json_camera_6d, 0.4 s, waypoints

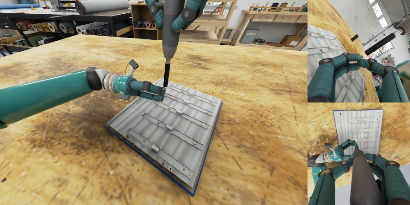R 28 -139 173, 4 73 68, 83 36 -43, 21, tips 0 -18 143, 12 21 145, -12 18 146. L 32 -24 283, 95 22 -21, -19 -11 -98, 0, tips 0 6 128, 12 -4 130, -12 -5 130. Base. Head 15 45. Camera 277, 0 -71 -71
{"right": {"position": [0.028, -0.139, 0.173], "rotation": [0.557, -0.585, 0.589, 0.829, 0.359, -0.428], "gripper": 0.021, "thumb": [0.000, -0.018, 0.143], "index": [0.012, 0.021, 0.145], "middle": [-0.012, 0.018, 0.146]}, "left": {"position": [0.032, -0.024, 0.283], "rotation": [0.239, -0.969, 0.064, -0.190, -0.112, -0.975], "gripper": 0.000, "thumb": [0.000, 0.006, 0.128], "index": [0.012, -0.004, 0.130], "middle": [-0.012, -0.005, 0.130]}, "base": [0.000, 0.000, 0.000], "head": [0.263, 0.786]}

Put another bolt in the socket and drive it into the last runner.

{"right": {"position": [0.028, -0.138, 0.174], "rotation": [0.556, -0.586, 0.590, 0.830, 0.358, -0.427], "gripper": 0.006, "thumb": [0.000, 0.004, 0.133], "index": [0.012, -0.003, 0.135], "middle": [-0.012, 0.004, 0.141]}, "left": {"position": [0.032, -0.025, 0.282], "rotation": [0.239, -0.969, 0.064, -0.190, -0.112, -0.975], "gripper": 0.000, "thumb": [0.000, 0.004, 0.127], "index": [0.012, -0.004, 0.129], "middle": [-0.012, -0.003, 0.128]}, "base": [0.000, 0.000, 0.000], "head": [0.261, 0.785]}
